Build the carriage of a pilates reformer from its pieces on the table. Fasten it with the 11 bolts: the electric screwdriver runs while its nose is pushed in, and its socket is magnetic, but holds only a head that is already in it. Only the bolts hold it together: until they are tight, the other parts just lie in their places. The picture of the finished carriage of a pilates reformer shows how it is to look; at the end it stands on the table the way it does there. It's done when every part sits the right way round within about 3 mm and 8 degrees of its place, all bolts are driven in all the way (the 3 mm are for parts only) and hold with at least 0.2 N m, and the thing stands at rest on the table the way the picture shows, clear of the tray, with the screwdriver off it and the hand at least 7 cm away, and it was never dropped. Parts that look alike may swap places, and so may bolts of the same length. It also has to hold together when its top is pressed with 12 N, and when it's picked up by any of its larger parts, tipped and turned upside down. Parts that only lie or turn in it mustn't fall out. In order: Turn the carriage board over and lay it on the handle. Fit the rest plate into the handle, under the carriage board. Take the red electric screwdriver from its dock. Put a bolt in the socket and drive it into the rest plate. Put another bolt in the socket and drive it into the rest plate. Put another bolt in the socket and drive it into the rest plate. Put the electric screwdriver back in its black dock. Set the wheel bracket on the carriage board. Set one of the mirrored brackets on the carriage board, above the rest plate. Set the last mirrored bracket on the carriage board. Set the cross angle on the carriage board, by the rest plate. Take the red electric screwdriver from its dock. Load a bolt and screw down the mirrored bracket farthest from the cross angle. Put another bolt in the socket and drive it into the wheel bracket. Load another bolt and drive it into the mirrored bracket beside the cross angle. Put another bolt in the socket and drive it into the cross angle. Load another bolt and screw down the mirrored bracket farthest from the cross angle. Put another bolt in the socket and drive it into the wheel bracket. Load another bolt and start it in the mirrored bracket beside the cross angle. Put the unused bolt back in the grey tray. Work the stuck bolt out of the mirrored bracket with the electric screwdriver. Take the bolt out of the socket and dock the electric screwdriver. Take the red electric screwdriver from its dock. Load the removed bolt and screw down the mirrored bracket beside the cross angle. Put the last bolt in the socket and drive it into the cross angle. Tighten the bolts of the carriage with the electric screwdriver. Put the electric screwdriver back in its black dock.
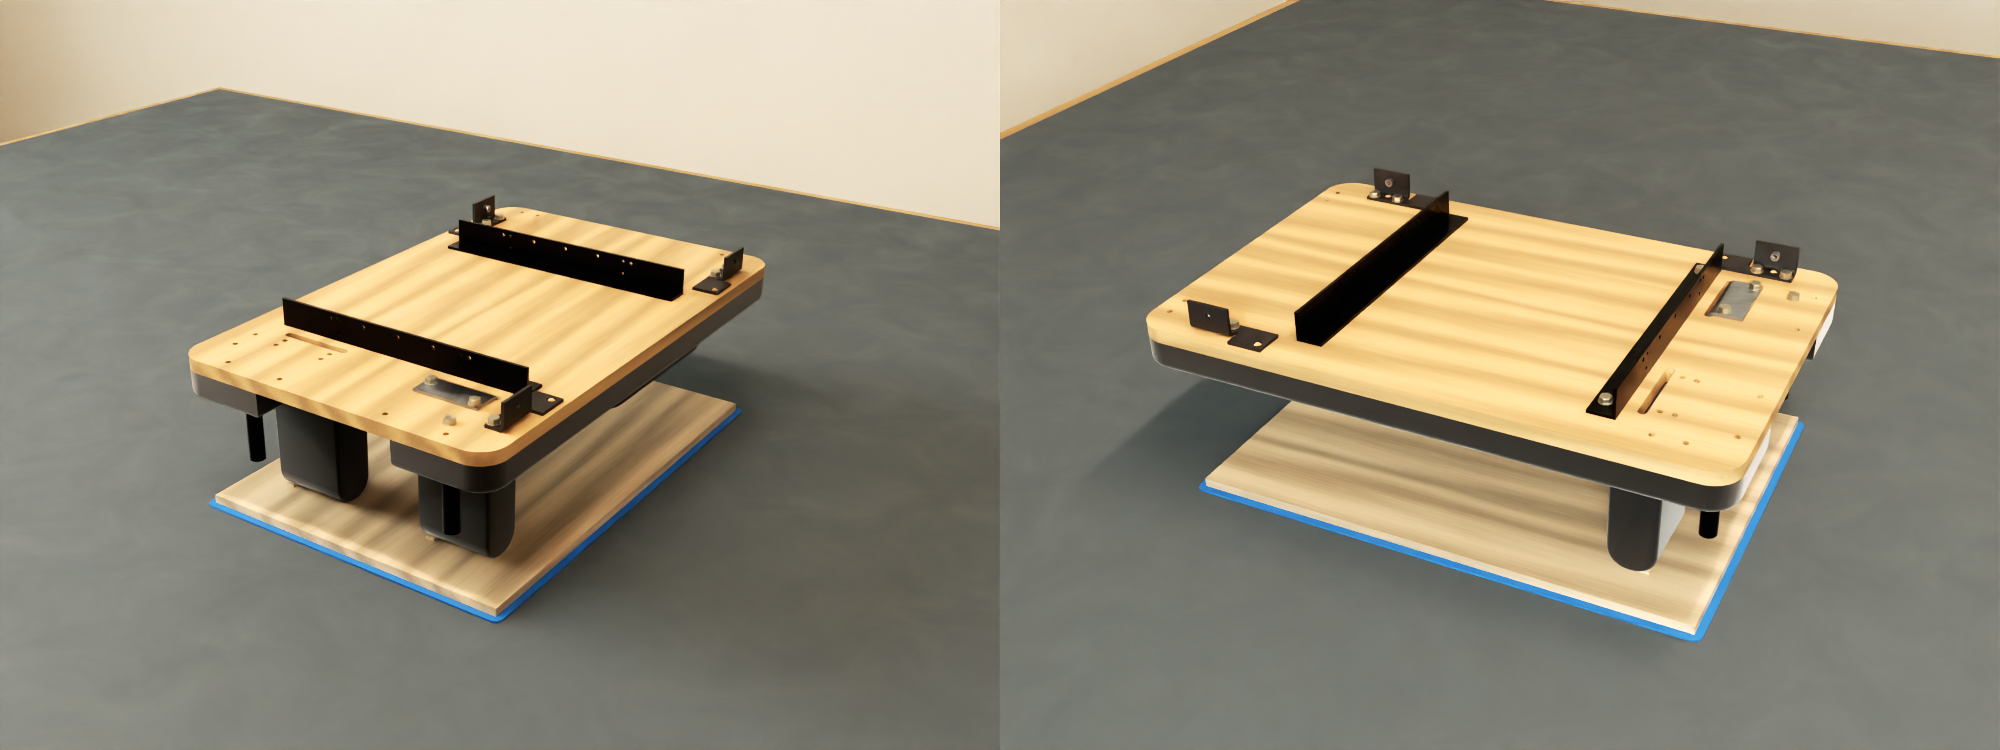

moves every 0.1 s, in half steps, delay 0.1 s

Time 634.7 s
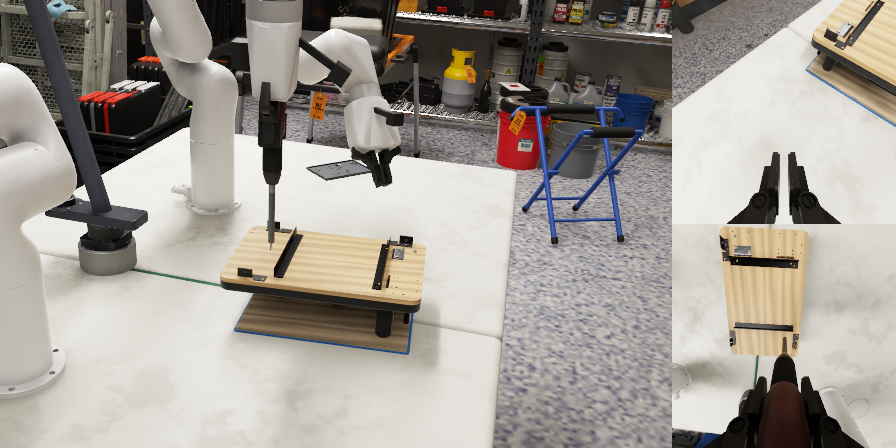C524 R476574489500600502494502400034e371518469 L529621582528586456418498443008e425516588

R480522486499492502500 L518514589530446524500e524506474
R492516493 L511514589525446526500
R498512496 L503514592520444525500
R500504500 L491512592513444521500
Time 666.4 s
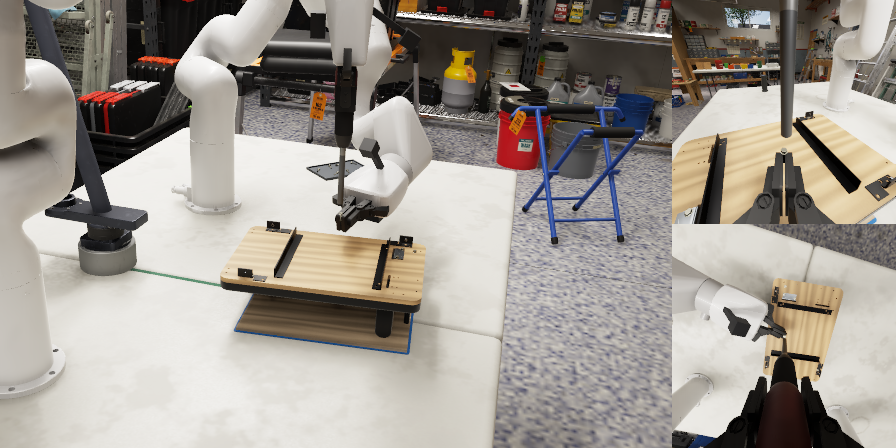C524 R505565514502600501500501400034e416514456 L508617517450518415414500550002e488534628

hold
hold
hold
hold
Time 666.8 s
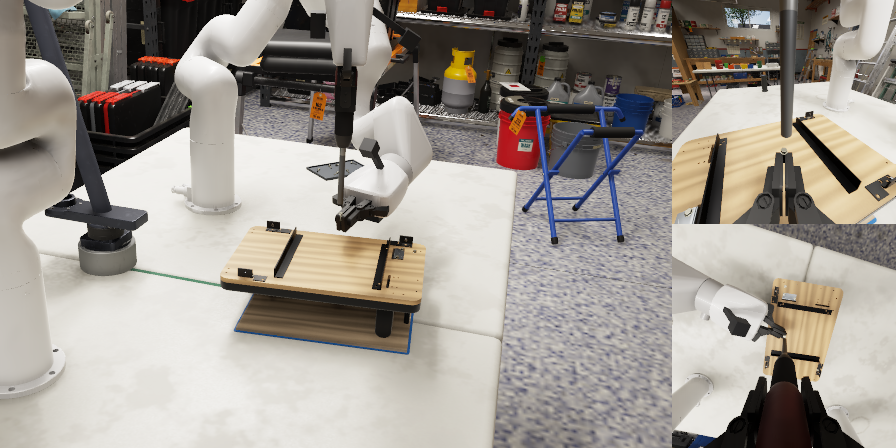C524 R505565514502600501500501400034e416514456 L508617517450518415414500550002e488534628

hold
L498496499
L498492499
L498486499
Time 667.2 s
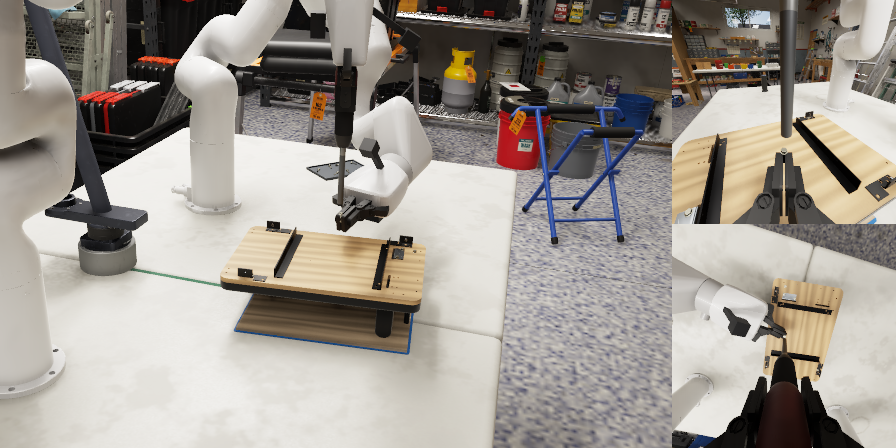C524 R505565514502600501500501400034e416514456 L508617517450518415414500550002e488533628

L497484501
L497484501
L498488499
L500492500
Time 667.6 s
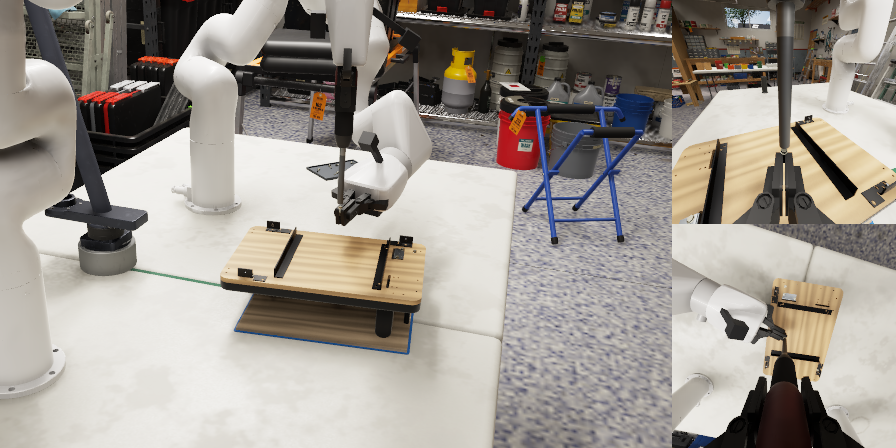C524 R505565514502600501500501400034e416514456 L508614517451518415414500550002e486531628

L498494499
hold
L498498499
hold
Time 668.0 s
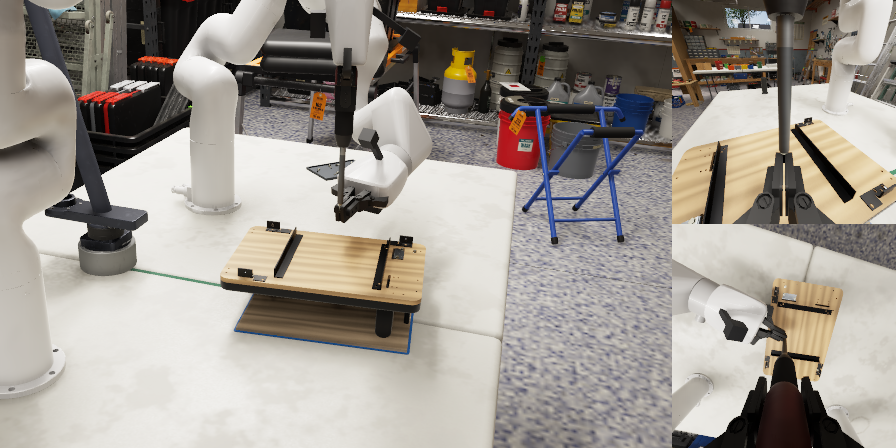C524 R505565514502600501500501400034e416514456 L508613517450518415414500550002e485531628

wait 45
L501498503
hold
L502498504
L502500501
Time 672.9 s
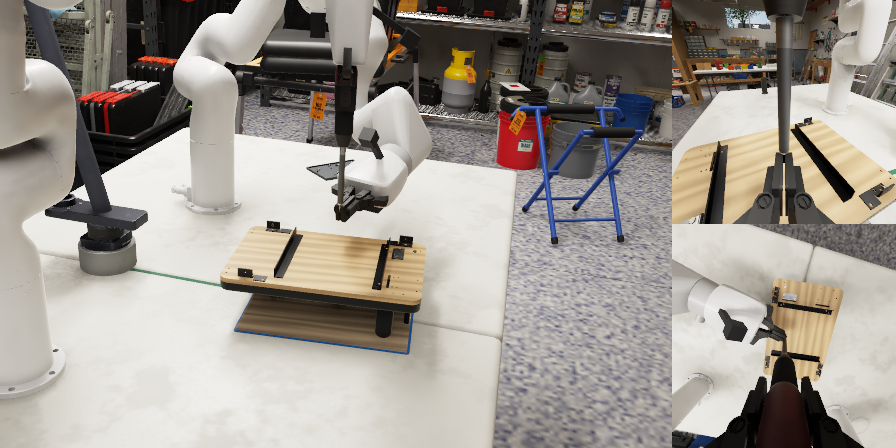C524 R505565514502600501500501400034e416514456 L508613517450518415414500550002e485531629

hold
hold
R500500500499508502500 L500498500
R500498500499526502500 Le499496495
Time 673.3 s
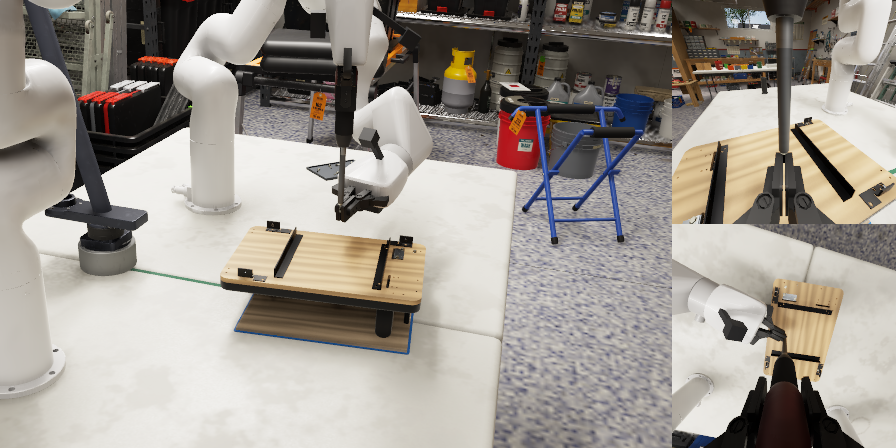C524 R505565514502600501498501400034e416514456 L508613517450518415414500550002e485531629

R498498499500540500500
R499500497500544500500 L500500500
R500500500500546500500
R501500498502548501500
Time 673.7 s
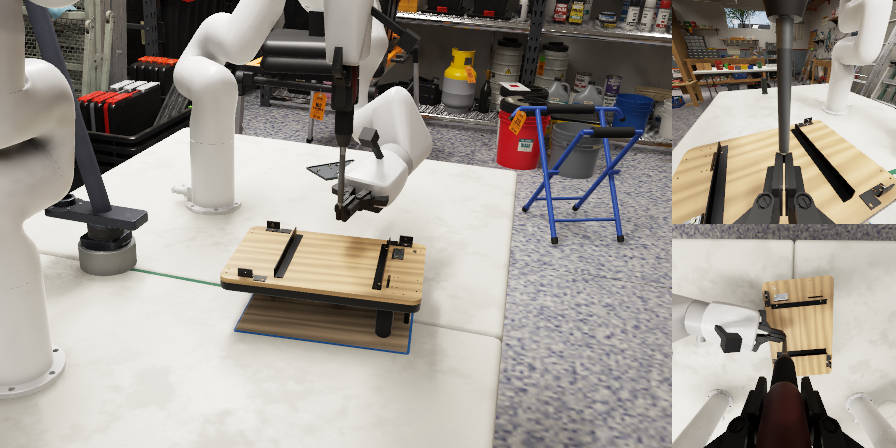C524 R505565514502600501463501407034e415514456 L508613517450518415414500550002e485531628

R500498500500548500500
R500498500500546500500
R500496500500546500500
R501496498500548500500
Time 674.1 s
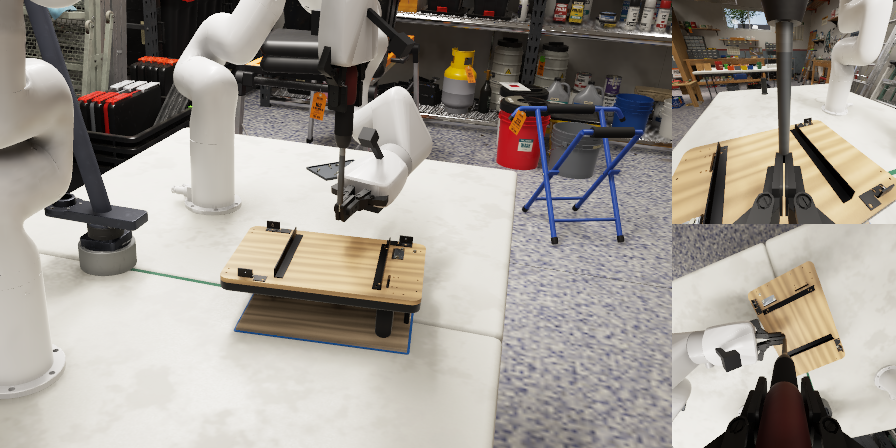C524 R505565514502600501433502426034e415514456 L508613517450518415414500550002e485531628

R500496500500546500500
R500498500500542500500
R501498498500542500500
R500496500500536500500
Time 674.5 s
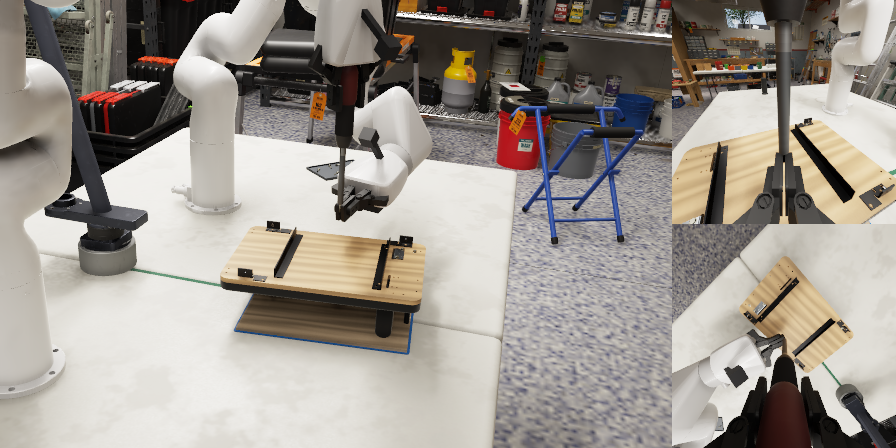C524 R505565514502600500415502447034e415514457 L508613517450518415414500550002e485531628

R500496500498526499500
R500496500
hold
R501498498500500500500
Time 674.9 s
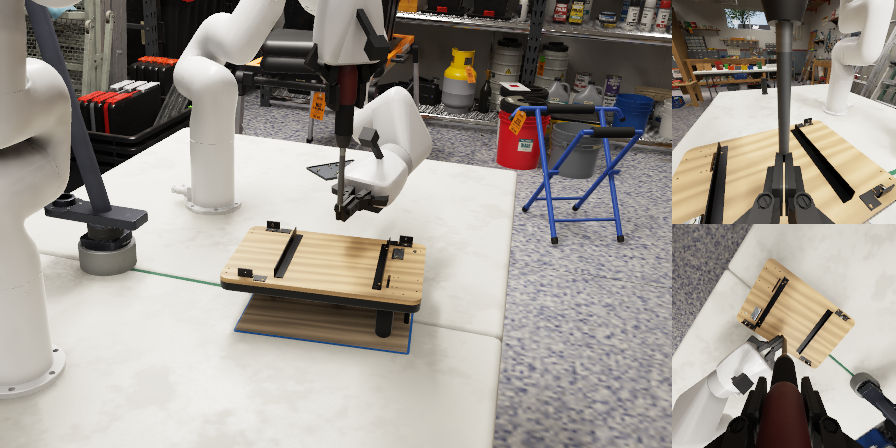C524 R505565514502600500409502458034e415514457 L508613517450518415414500550002e485531628

hold
hold
hold
hold
R500496500
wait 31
L500500500
L500498500
hold
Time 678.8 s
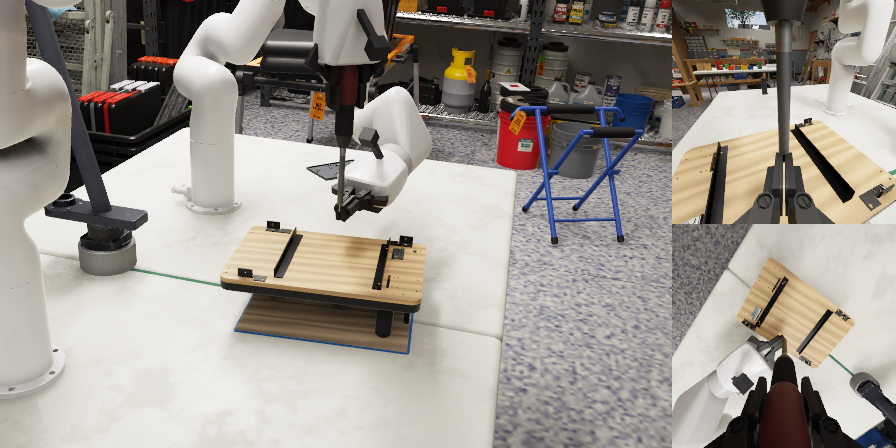C524 R505565514502600500409502458034e416514457 L508612517450518415414500550002e485531628

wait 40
L500502500
hold
hold
hold
